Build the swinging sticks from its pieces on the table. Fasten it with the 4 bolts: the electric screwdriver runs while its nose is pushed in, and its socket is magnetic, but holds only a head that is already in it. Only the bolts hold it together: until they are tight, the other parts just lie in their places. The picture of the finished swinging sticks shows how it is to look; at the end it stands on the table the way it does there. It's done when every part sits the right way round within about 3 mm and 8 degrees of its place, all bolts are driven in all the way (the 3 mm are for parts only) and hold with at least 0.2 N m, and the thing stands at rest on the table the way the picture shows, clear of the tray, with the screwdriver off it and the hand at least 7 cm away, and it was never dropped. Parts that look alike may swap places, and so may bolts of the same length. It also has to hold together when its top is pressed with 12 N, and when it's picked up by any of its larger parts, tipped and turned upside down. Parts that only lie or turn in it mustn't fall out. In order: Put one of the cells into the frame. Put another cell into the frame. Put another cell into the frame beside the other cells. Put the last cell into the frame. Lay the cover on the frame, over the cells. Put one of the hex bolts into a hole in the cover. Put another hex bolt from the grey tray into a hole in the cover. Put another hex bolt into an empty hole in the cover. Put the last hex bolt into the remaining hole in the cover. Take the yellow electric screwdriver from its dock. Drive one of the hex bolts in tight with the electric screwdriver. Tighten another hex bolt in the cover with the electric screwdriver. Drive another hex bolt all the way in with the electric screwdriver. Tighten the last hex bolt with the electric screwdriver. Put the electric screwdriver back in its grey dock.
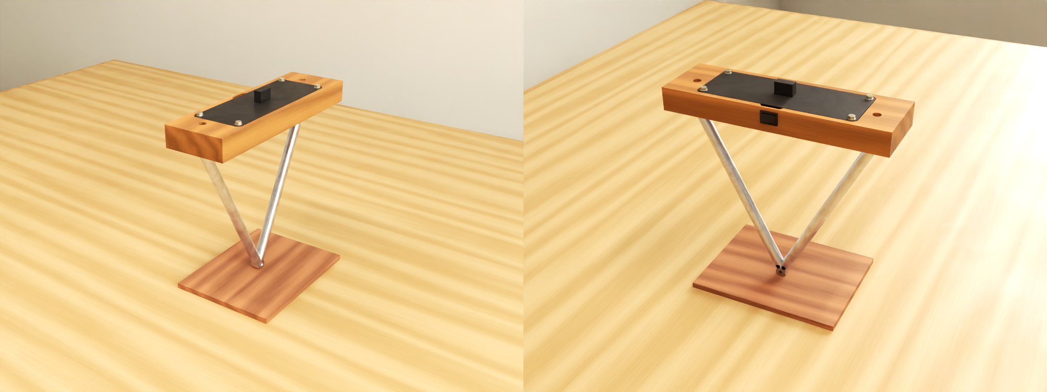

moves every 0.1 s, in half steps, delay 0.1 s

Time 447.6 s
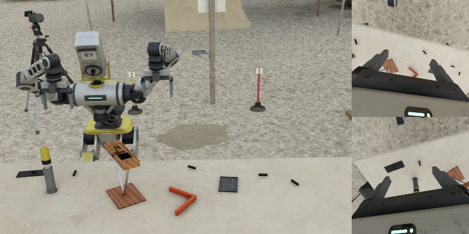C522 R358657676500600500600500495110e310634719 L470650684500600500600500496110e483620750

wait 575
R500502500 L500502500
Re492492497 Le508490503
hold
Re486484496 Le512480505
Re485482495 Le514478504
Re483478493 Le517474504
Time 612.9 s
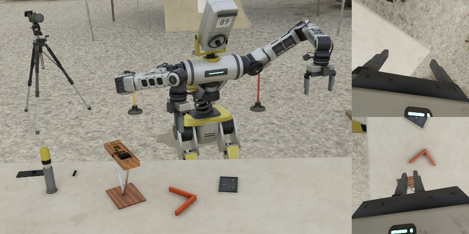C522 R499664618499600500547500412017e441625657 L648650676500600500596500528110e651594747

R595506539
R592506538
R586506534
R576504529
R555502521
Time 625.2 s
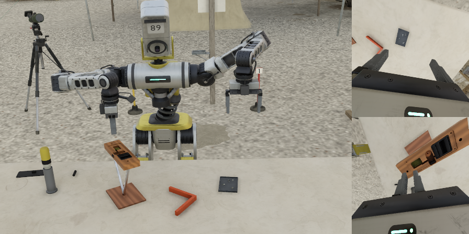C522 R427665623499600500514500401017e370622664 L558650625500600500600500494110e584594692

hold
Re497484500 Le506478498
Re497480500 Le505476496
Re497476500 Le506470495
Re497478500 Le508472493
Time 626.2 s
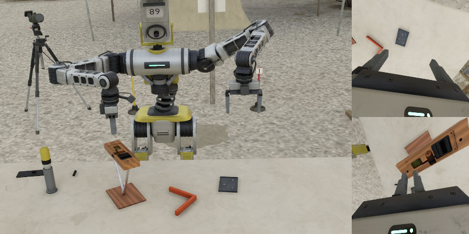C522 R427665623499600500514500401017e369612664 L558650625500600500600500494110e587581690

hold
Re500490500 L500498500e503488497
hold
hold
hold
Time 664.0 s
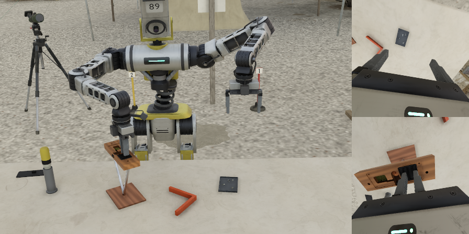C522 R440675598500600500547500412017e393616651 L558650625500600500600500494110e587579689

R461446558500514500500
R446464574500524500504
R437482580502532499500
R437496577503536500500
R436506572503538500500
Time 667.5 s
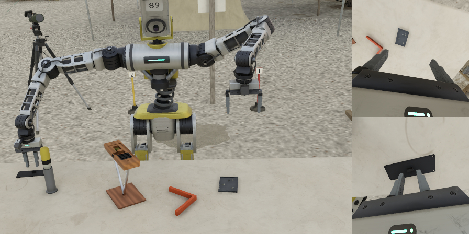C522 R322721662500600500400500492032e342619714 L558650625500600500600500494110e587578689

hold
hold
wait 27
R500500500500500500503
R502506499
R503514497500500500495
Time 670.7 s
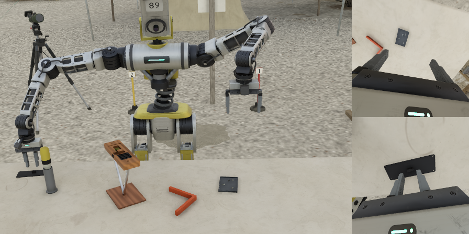C522 R322721662500600499400500492036e342619714 L558650625500600500600500494110e587578689

R504524499
R502532499
R500532500
R500526500
R500516500
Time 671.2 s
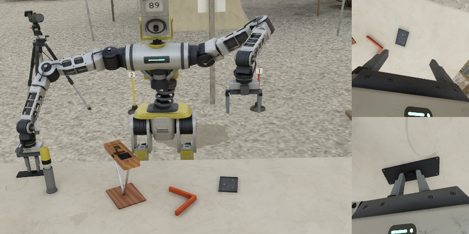C522 R322727662500600500400500492031e343622710 L558650625500600500600500494110e587578689

hold
hold
R498500501500500500495
hold
hold
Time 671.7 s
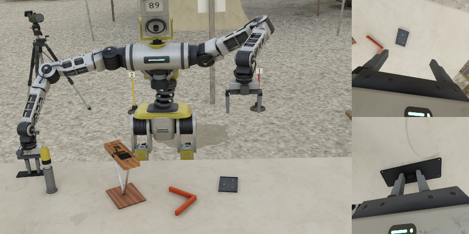C522 R322729662500600499400500492026e343623709 L558650625500600500600500494110e587578689

R500500500500500500495
hold
R500500500500500500495
hold
R500500500500500500495
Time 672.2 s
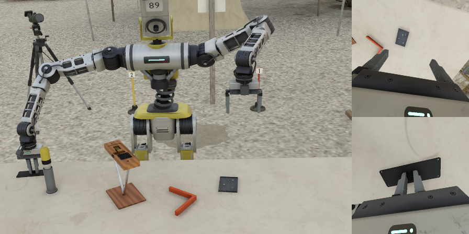C522 R322729662500600499400500492017e343623709 L558650625500600500600500494110e587578689

hold
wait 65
R502492499
R502478499
R504454499
R510432494500502500500
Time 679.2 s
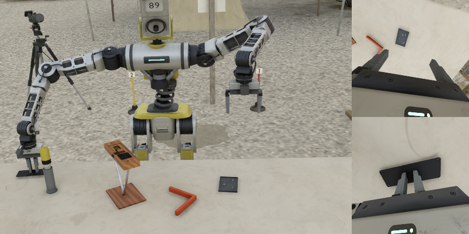C522 R322727662500600499400500492017e343622710 L558650625500600500600500494110e587578689

R520416490500508500500
R534408484502512499500
R545410479502518499500
R554416471502524499500
R564422467502526499500
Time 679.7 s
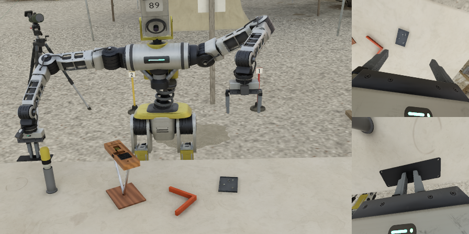C522 R329706658500600499400500500017e341615720 L558650625500600500600500494110e587578689

R573426465500526500500
R578432461500526500500
R578438458502528499500
R579444457502528499500
R583446459500528500500
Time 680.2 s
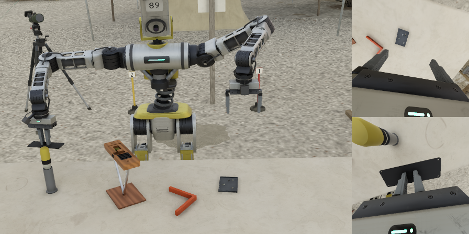C522 R348686649499600499403500525017e341614719 L558650626500600500600500494110e587578689

R588448457500528500500
R591452458500526500500e510496438
R592458456502526499500 Le500500500
R591462455499528498500e517494426
R589464453499528498500
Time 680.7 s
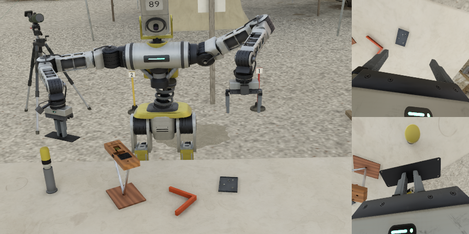C522 R372673638499600500412499548017e343614704 L558650625500600500600500494110e587577689

R589464453500528500500
R592474456502528499500
R595476456500526500500e542490420
R595480456500526500500 Le500506503
R596484455499528498500e556490421
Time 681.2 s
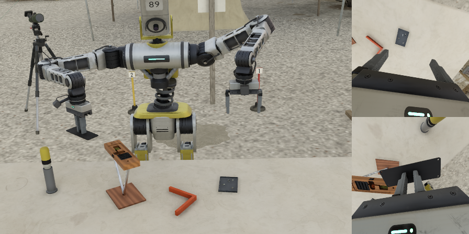C522 R396665626499600500427500569017e352612683 L558650625500600500600500494110e587577689

R595490454500528500500 Le500508503
R594492452497526500500e568486429
R591510455500524500500 Le501508502
R589516453499520498500
R576536462500514500500
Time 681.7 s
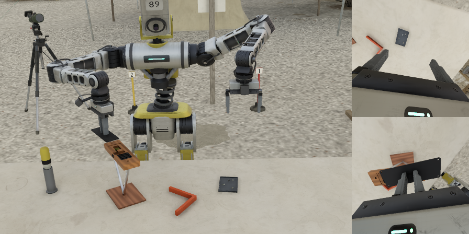C522 R422662614499600499446500584017e369611663 L558650625500600500600500494110e587577689

R559544470497508500500
R535548480499504498500
R516540491
R505526496
hold
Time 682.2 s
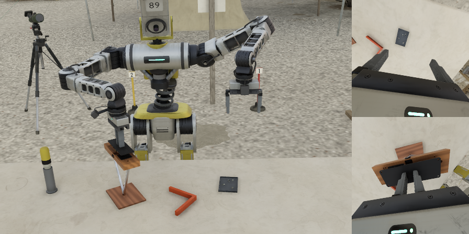C522 R435673607500600500453500588017e382616656 L558650625500600500600500494110e587578689

hold
hold
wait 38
R498502501500502503500
R494508502499502508500
R491512502498502513500
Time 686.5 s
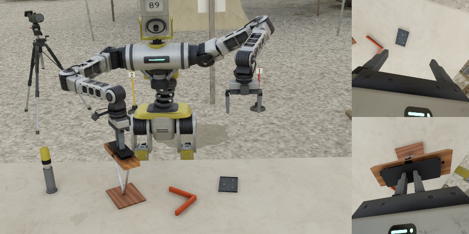C522 R435675607498600499453500588017e382617655 L558650625500600500600500494110e587578689

R494512502498500513500
R498510501498500510500
R500508500500500506500
R502506499
R500504497
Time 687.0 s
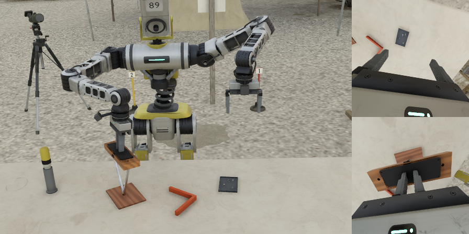C522 R434677607490599498454497589017e384617655 L558650625500600500600500494110e587578689

R502504496
R505504496
R503504497500500500500
R503506497496500498500
Re494494502
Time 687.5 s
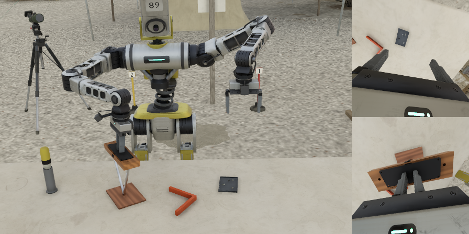C522 R435678607491600498454498589017e385617654 L558650626500600500600500494110e587578689

R503504500
R506504500499500498500
R507504502
R505504503500500497500
R504506502503498492500
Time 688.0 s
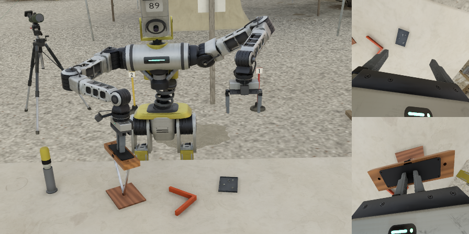C522 R435678607492600496454500589017e384617654 L558650626500600500600500494110e587578689

R501508502505498488500
R498508501505500490500
R501508504505500493500
hold
R500506503
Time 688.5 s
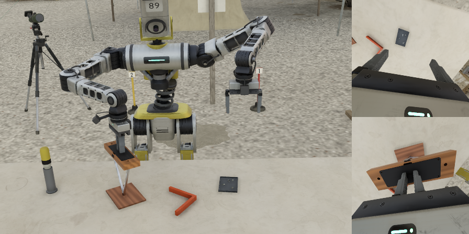C522 R435678607498600499453500588017e382618655 L558650625500600500600500494110e587578689

R500506503502502499500
hold
R500506503
R501506502
hold
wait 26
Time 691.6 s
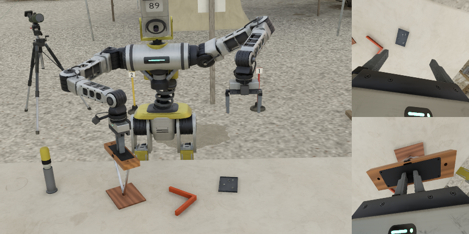C522 R435679607499600499453500588017e382618655 L558650626500600500600500494110e587578689

R501504502502500499515
R501504502502500499513
hold
R498500501
hold
R500498500
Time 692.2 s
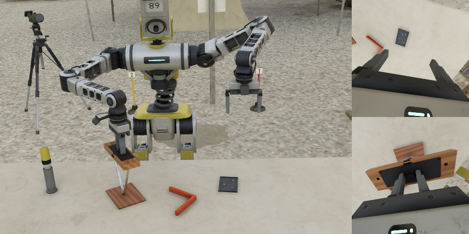C522 R435679607499600500453500588030e382618656 L558650625500600500600500494110e587578689

R500496500
hold
hold
R499498498
hold
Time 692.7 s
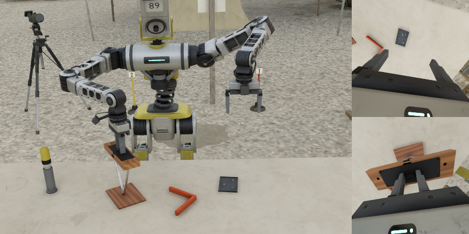C522 R435678607499600500453500588030e382618656 L558650625500600500600500494110e587578689

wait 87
R500498500
R500488500
R497472500
R482452497500498500500
R463438495500492500500
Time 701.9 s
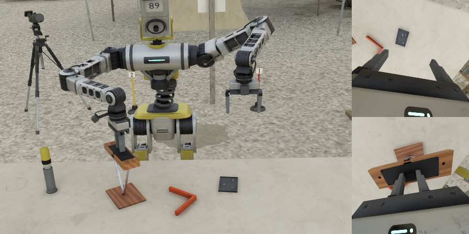C522 R435675607499600500453500588030e382617656 L558650625500600500600500494110e587578689

R435442493500482500500
R411456490500474500500
R399474488500470500500
R397486486500466500500
R398496484500466500500
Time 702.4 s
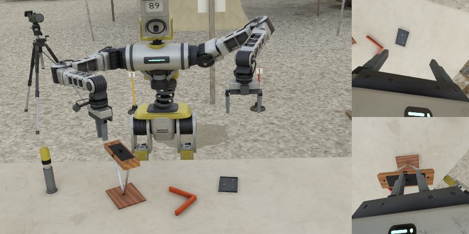C522 R416663605499600500439500579030e372611661 L558650625500600500600500494110e587578689

R396502485500466500500
R396506488501466502500
R397508489500466500500
R396510488500466500500
R395512486500468500500
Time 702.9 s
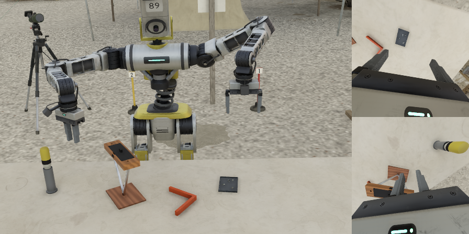C522 R389663601500600500417500556030e364612668 L558650625500600500600500494110e587578689

R402510488500474500500
R411508493498482501500
R435504496498490501500
R460502497
R483500496
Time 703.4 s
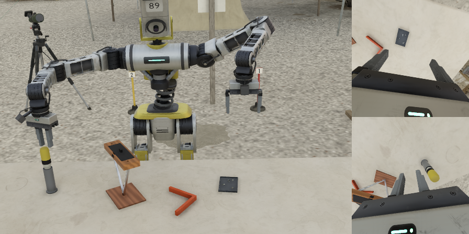C522 R365665598500600500408500538030e362612670 L558650625500600500600500494110e587578689

R496500498
hold
hold
hold
R500500500
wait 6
L502502499498498501500
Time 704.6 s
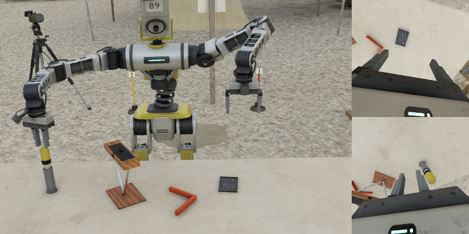C522 R363665598500600500408500538030e362612670 L558650625500600500600500494110e587578689

L503506500498494504500
L504512499497490508500e509506508
L506518498495486512500
L509524498495482515500e516518515
L510530496495478518500
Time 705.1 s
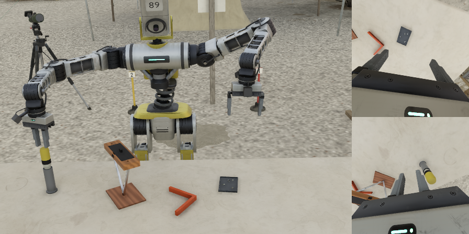C522 R363665598500600500408500538030e362612670 L559653625493600497600507502110e589580691

L510534494493474522500e520528523
L515540492491470524500
L516542491490466522500e522536528
L519546491489466521500e521538530
L520548490487466519500
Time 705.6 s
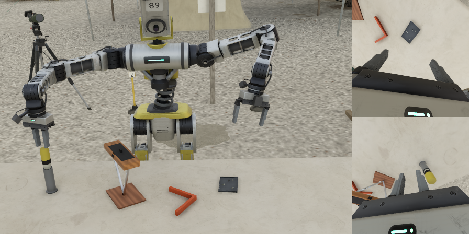C522 R363665598500600500408500538030e362612670 L562663623476596485592528527110e595588697

L520548490485468516500e519544531
L521548487484470509500
L519546486481476503500e513540523
L518542484479482500500e511544522
L513534478476486497500e509540519
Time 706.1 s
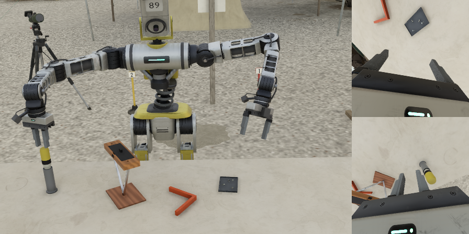C522 R362665598500600500408500538030e362612670 L568676620473589464579542544110e599599704

L503526476475492493500e506534513
L492518475471498491500e504532510
L479508473468502494500
L464502471466508498500
L444496472466514501500
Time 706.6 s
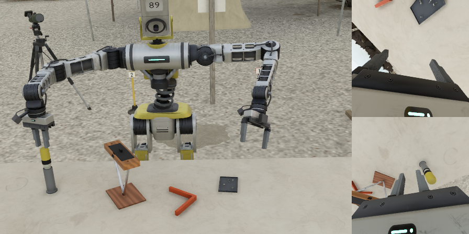C522 R363666598500600500408500538030e362612670 L566681613479578441580548535110e601609708

L427488474466518503500
L414478477466524506500e496536490
L401468481463530509500e495526483
L390458485461536510500
L386456494461540510500e495526473
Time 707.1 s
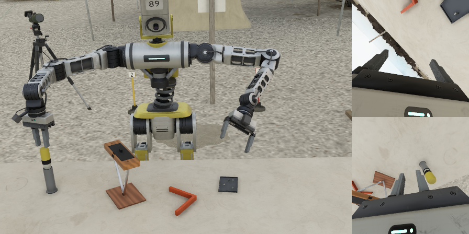C522 R363666598500600500408500538030e362611670 L540675606457551425580559494110e600620704

L385448503460546509500
L377438512457554506500
L382444524460558500500e487510458
L394460534465558496500
L404474545467562489500
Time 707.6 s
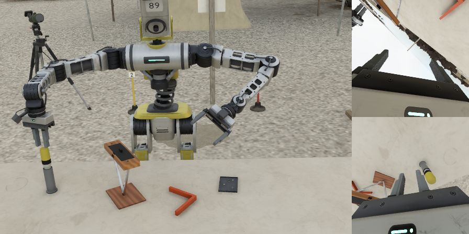C522 R363665598500600500408500538030e362612670 L513662609426526438565552445110e598624697

L416486553470562484500
L432502559475562477500
L449518561478560472500
L468532557481558466500
L488542553483554459500
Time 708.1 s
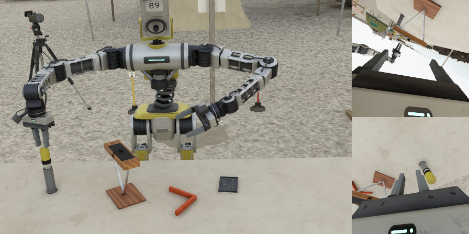C522 R363665598500600500408500538030e362612670 L493663625408535484525522406110e592620682

L509550543484548455500
L526554533486542451500
L541552520488538450500
L555548505488532447500e483462472
L565542496488526447500
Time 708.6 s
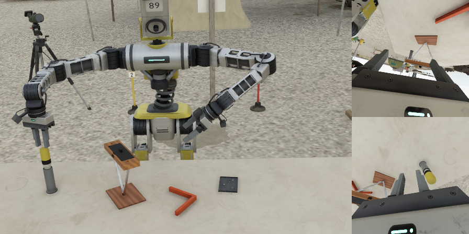C522 R363665598500600500408500538030e362612670 L500675633428569509495507400110e589615676

L572534488486522448500
L575526482488518450500e485464483
L575514476487514452500
L573506473489510457500
L568500472490506461500e489468491
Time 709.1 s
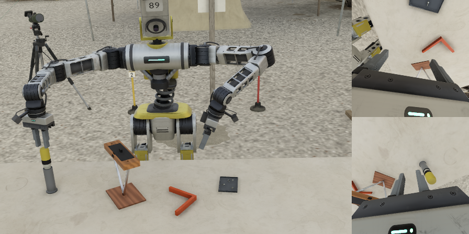C522 R363665598500600500408500538030e362612670 L521682628471595508480502402110e585604671

L561496473489504467500
L553492475491504471500
L544492480492502475500
L534492484493500480500e492482497
L523494490495500486500
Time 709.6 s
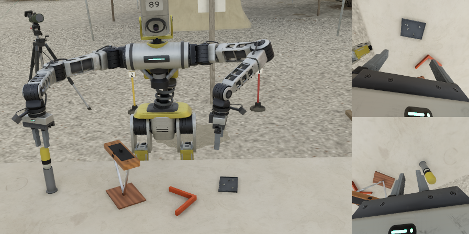C522 R363665598500600500408500538030e362612670 L534681622495600501478500402110e584599670

L513496494
hold
hold
L500500500
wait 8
L500506500
L500518500
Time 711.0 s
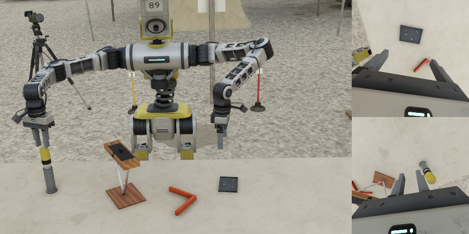C522 R363665598500600500408500538030e362612670 L536680621499600500478500403110e583598669

L500540497500500500480e498528491
L500564494e495546486
L500578494500500500460
L500580494499500498460e488548481
L500586494499500498460
